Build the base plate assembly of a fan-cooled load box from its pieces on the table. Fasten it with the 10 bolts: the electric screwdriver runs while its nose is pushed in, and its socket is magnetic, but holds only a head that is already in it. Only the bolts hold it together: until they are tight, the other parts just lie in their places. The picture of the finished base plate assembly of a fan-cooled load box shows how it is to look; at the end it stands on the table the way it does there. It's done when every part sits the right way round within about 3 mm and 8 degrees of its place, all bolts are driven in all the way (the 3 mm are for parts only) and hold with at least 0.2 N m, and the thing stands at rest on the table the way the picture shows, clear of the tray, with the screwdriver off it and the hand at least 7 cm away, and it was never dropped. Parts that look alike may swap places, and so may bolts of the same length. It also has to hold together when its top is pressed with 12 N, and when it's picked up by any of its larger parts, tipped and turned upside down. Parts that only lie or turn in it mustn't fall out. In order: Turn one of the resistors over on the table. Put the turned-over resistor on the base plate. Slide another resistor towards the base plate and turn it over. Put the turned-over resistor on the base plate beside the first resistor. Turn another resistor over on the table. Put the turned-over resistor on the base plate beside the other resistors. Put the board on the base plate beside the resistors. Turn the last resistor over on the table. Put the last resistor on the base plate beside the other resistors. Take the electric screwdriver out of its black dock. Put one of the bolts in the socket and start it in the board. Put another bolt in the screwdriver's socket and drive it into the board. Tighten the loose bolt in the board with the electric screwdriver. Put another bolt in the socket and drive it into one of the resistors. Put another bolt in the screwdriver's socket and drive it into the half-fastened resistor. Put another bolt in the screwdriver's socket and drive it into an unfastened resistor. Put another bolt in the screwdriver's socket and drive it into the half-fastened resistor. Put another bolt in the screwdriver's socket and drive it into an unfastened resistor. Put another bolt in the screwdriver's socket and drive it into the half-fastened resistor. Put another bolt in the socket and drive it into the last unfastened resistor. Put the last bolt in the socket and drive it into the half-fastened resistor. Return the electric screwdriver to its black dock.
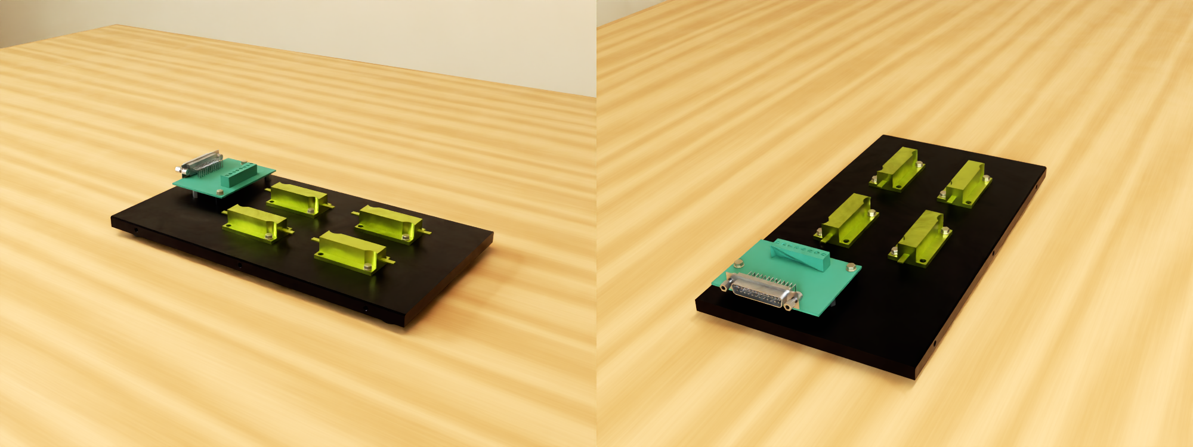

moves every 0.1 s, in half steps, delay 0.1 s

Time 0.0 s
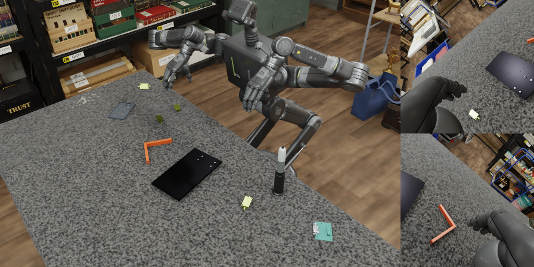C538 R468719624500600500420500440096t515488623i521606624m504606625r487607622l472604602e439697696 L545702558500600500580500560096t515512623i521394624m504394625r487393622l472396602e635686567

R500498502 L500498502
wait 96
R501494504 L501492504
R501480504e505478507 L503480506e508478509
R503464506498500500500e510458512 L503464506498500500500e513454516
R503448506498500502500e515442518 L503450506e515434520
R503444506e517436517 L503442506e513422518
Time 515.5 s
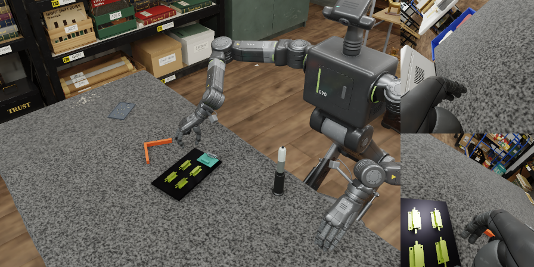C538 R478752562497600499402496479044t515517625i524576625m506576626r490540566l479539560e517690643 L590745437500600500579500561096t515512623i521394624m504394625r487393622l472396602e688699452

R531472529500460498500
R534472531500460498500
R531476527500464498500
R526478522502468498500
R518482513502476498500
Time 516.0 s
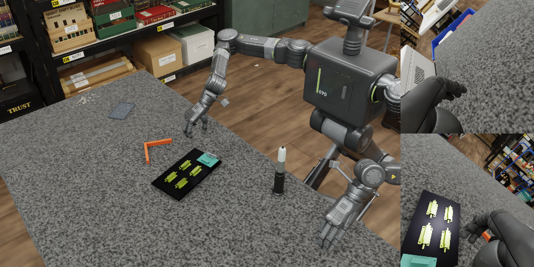C538 R486746569498600499415498448044t515517625i524576625m506576626r490540566l479539560e524687658 L590745438500600500579500561096t515512623i521394624m504394625r487393622l472396602e688699452

R512488508500484498500
R507494503
hold
hold
hold
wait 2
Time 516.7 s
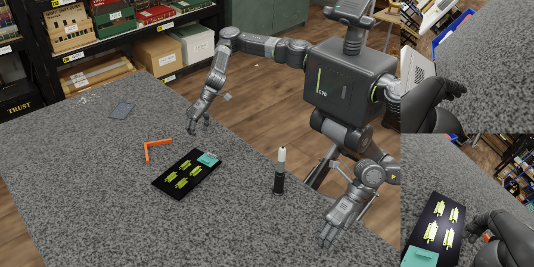C538 R488744570499600499420499440044t515517625i524576625m506576626r490540566l479539560e526687662 L590745437500600500579500561096t515512623i521394624m504394625r487393622l472396602e688699452

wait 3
B496498500
B487493500
B475486501
B463480501
B454475501
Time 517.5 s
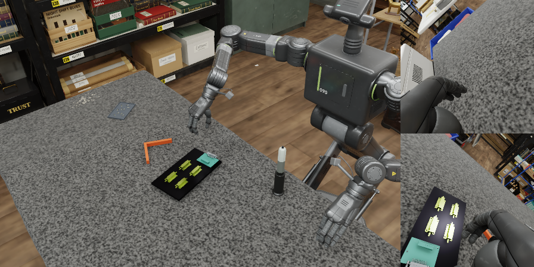C538 R491745576500600500420500440044t515517625i524576625m506576626r490540566l479539560e529687668 L593746444500600501579499561096t515512623i521394624m504394625r487393622l472396602e691699457

B448472501
B446471501
B448472501
B453475501
B461479501
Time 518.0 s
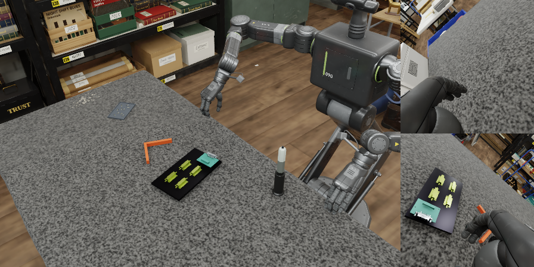C538 R504744606499600499420499440044t515517625i524576625m506576626r490540566l479539560e540687695 L606745474500600500579500561096t515512623i521394624m504394625r487393622l472396602e703699486

B471484501
B484491500
hold
hold
hold
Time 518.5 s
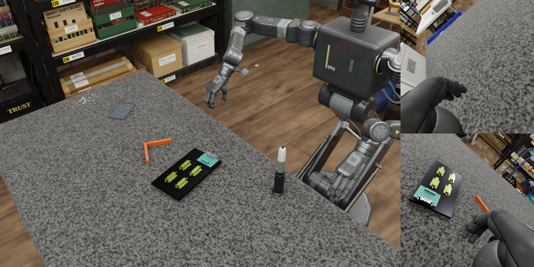C538 R509744617499600499420499439044t515517625i524576625m506576626r490540566l479539560e546687709 L611745485500600500579500561096t515512623i521394624m504394625r487393622l472396602e709699499

hold
hold
hold
hold
hold
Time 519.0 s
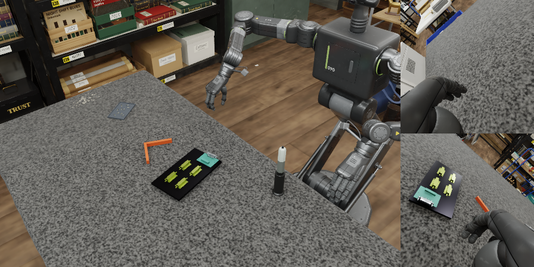C538 R509744617499600499420499439044t515517625i524576625m506576626r490540566l479539560e546687709 L611745484500600500579500561096t515512623i521394624m504394625r487393622l472396602e709699499

hold
hold
hold
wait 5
L498498502502500502500
L496500503505500505500
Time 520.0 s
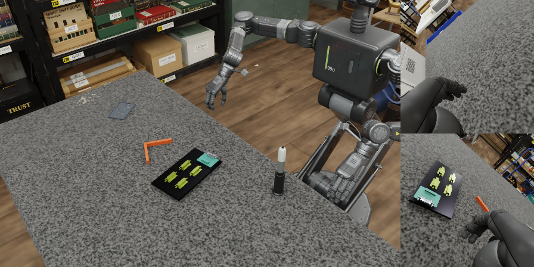C538 R509744616499600499420499439044t515517625i524576625m506576626r490540566l479539560e546687709 L611745484500600500579500561096t515512623i521394624m504394625r487393622l472396602e709699499

L491500506510502511500
L487500508517502517500
L482498513524502522500
L477498518526504524500
L475500520527504526500
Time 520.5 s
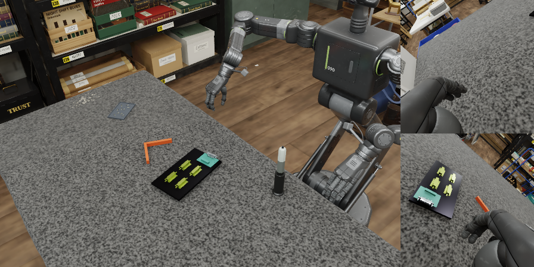C538 R509744616499600499420499439044t515517625i524576625m506576626r490540566l479539560e546687709 L607746487487598514580502560096t515512623i521394624m504394625r487393622l472396602e711699500

L473500519527504528500
L474502516529502528500
L474500515529502528500
L474500515529504528500
L474502516529504526500
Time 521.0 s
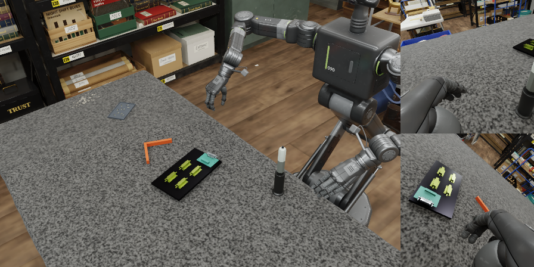C538 R509744616499600499420499439044t515517625i524576625m506576626r490540566l479539560e546687709 L599746492466586537581506559096t515512623i521394624m504394625r487393622l472396602e713701501

L473502521529502526500
L473502521529502526500
L473502519529504526500
L473502519529504526500
L473502519531502525500
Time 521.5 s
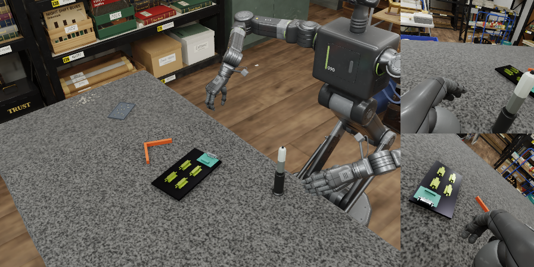C538 R509744616499600499420499439044t515517625i524576625m506576626r490540566l479539560e546687709 L592746498450564558581510558096t515512623i521394624m504394625r487393622l472396602e711708502

L473504519531502525500
L473504521531504525500e477566522
L473502521531504525500
L473502521531504525500
L473504521530502523500
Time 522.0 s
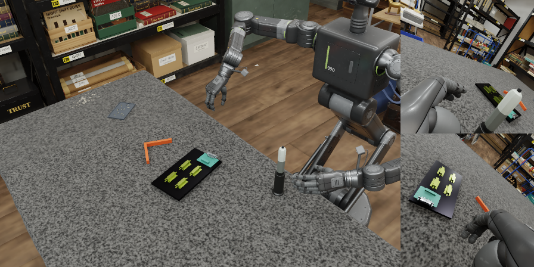C538 R509744616499600499420499439044t515517625i524576625m506576626r490540566l479539560e546687709 L584746503441535573580512559096t515512623i521394624m504394625r487393622l472396602e705724507

L473506523530502523500e461580547
L473504523530502523500
L473506521530504523500e449576559
L474504516526504522500e447564558
L480504514521502517500
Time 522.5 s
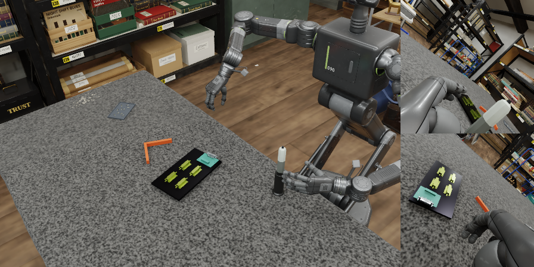C538 R509744616499600499420499439044t515517625i524576625m506576626r490540566l479539560e546687709 L577746508439502580579513560096t515512623i521394624m504394625r487393622l472396602e695743518

L487502508514500510500e471532533
L494500503507500505500
hold
hold
hold
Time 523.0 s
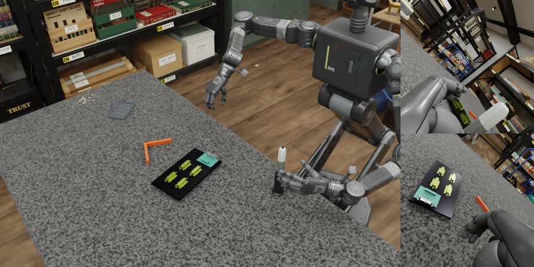C538 R509744616500600499420499439044t515517625i524576625m506576626r490540566l479539560e546687709 L574746510440491580578513561096t515512623i521394624m504394625r487393622l472396602e688750526

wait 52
Rt500499500i500502501m500499499
Rt500492501i498510502m499487493
Rt500482501i496519501m499474477
Rt500475499i493522499m500470458
Rt500478497i494520496m501480461
Ri495511497m501493477
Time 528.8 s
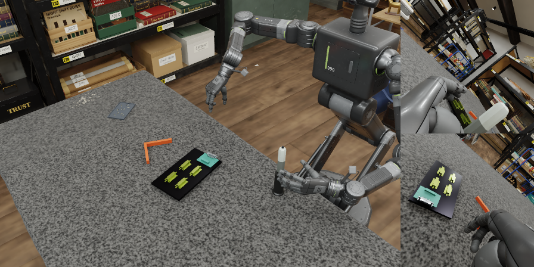C538 R509744617500600499420499439056t515501626i520594627m505550602r490540566l479539560e546687709 L574746510440491580578513561096t515512623i521394624m504394625r487393622l472396602e688750526

Rm501498491
Rm500500495
Rm500501495
Rm500501497
hold
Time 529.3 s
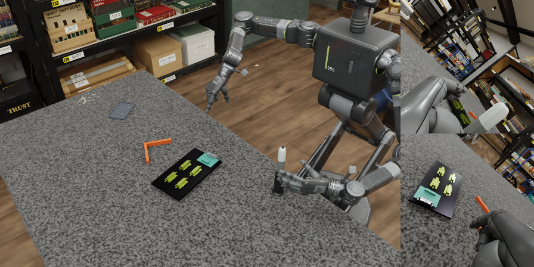C538 R509744617500600499420499439071t515488623i515605624m506543576r490540566l479539560e546687709 L574746510440491580578513561096t515512623i521394624m504394625r487393622l472396602e688750526

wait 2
Rt500502501i500499501 L501498504
L497496509
Rt500507501i500496501 L491496518
Rt500506502i500494502 L480496528
Rt500513502i500486503m500500498r500500499l500500499 L472496539500500502500
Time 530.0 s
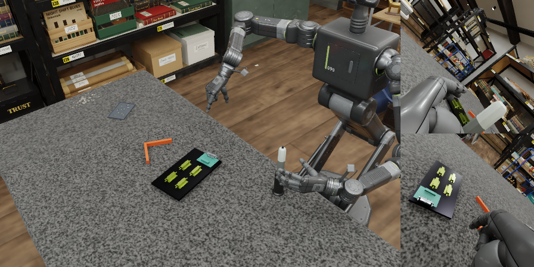C538 R509744617500600499420499439066t515492624i515602625m506544574r490540566l479539560e546687709 L573746513440491580578513561096t515512623i521394624m504394625r487393622l472396602e688750526

Rt501524503i501474503m500500497r500500497l500500498 L468494548
Rt501525502i501474502m500500497l501500497 L467494554500500502500
Rt501532498i502469497m500500497r500500497 L467494554500500502500
Rt501518498i501484498m500500497r500500497l501501497 L466490550
Rt501517495i501484495m500500497r500500497 L469490544500500502500
